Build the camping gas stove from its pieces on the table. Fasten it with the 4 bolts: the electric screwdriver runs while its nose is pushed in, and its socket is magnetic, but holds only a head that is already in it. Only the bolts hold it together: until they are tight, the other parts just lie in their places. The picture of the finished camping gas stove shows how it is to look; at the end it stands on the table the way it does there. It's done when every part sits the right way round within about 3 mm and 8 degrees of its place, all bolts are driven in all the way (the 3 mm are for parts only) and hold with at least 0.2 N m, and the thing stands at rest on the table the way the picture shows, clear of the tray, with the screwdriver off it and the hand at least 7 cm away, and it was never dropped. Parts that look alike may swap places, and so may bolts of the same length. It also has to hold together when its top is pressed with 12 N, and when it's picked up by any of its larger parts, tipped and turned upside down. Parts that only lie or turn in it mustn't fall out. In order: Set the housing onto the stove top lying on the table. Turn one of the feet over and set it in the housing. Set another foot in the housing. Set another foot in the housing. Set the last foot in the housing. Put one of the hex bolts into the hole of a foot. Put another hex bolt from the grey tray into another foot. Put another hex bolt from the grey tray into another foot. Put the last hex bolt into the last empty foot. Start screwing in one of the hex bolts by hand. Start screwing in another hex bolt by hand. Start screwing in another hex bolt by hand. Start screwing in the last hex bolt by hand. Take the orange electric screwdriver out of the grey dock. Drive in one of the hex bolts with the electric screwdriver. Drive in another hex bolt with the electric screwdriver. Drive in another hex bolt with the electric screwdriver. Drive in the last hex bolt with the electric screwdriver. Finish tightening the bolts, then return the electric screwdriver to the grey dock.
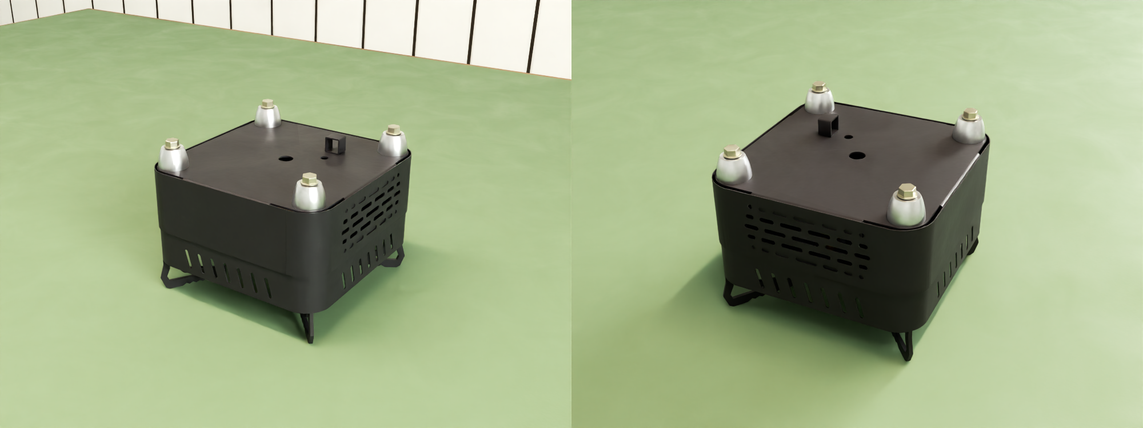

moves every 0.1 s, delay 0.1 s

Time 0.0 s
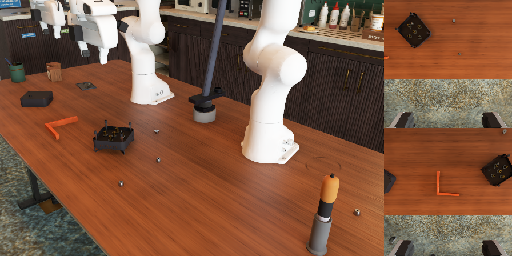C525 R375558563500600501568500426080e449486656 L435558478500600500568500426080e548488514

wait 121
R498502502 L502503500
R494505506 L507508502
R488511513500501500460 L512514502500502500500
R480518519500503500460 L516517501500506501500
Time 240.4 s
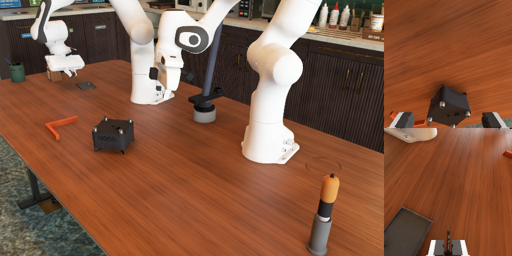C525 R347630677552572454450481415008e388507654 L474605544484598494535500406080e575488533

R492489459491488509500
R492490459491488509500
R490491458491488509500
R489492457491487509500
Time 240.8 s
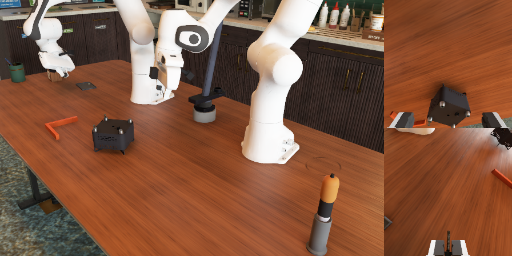C525 R343625659551572454471464411008e394502650 L474605544484599494535500406080e575488533

R489493457491487509500
R490493457491487509500
R491492457491488509500
R493492457491488509500
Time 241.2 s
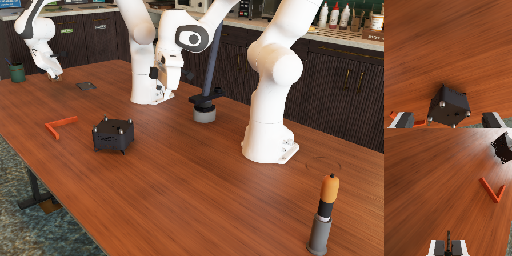C525 R339622640551573455495450414008e396500646 L474605544484599494535500406080e575488533

R495493456491488509500
R498495456491487509500
R501495457491487509500
R504495459491488509500
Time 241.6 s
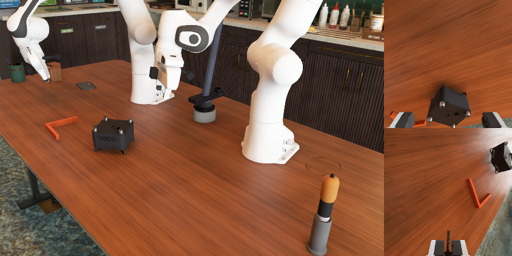C525 R337619621550574454519439423008e398499642 L474605544484599494535500406080e575488533

R507493459491488509500
R510492459492487509500
R513492458492487509500
R516495458491487509500
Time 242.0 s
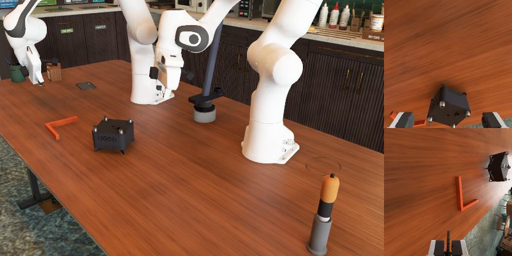C525 R340616601549574455544434439008e403497638 L474605544484599494535500406080e575488533

R520496460491487509500
R524497463492487509500
R529497465492487509500
R532498468492487509500
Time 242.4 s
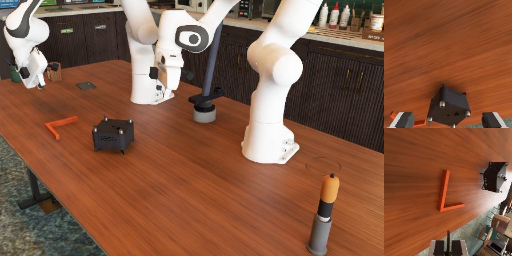C525 R348615586548575455561434456008e408495636 L474605544484599494535500406080e575488533

R533497471491487509500
R534497474491487509500
R534497475492487509500
R536498477492487509500
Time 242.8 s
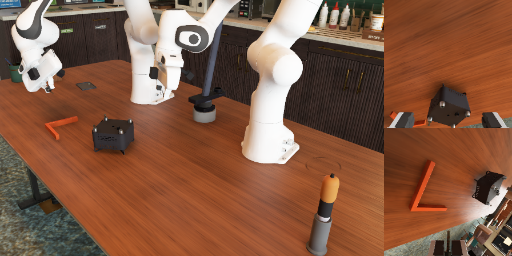C525 R364614572547576454578441482008e417492635 L474605544484599494535500406080e575488533

R538498480492487508500
R540498484492487508500
R541499485493487509500
R543500484493486509500
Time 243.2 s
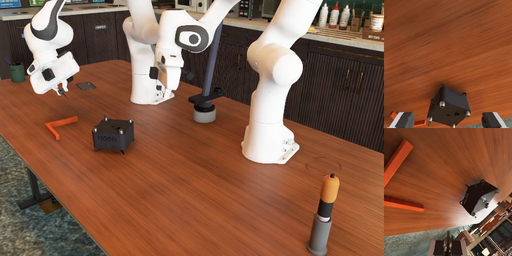C525 R381613564546576455587451505008e426489636 L474605544484599494535500406080e575488533

R543500484492486508500
R542500484492487508500
R541500485492487509500
R541501485493486509500
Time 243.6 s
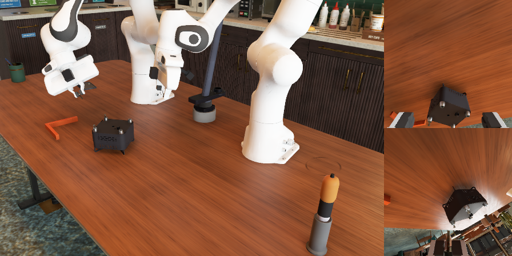C525 R399613557545577455589465528008e434488637 L474605544484599494535500406080e575488533

R541502485493486508500
R542503485492486508500
R543501484492486509500
R544499483493487508500
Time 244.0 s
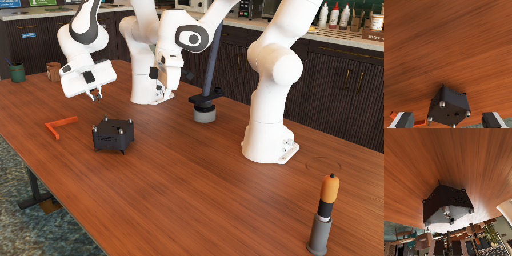C525 R417614550544578455584481550008e439487636 L474605544484599494535500406080e575488533

R545499481493488508500
R544502481494489507500
R541506483496492504500
R533511486498495502500
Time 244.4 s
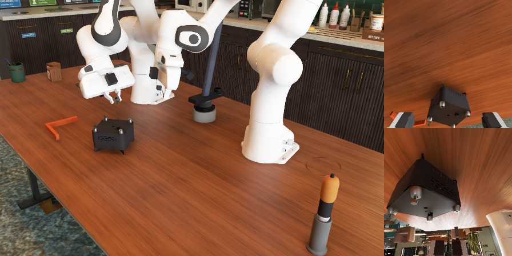C525 R434614543543579455577495564008e442488634 L474605544484599494535500406080e575488533

R519516491
R507516495499499500500
R502512498
R501507499
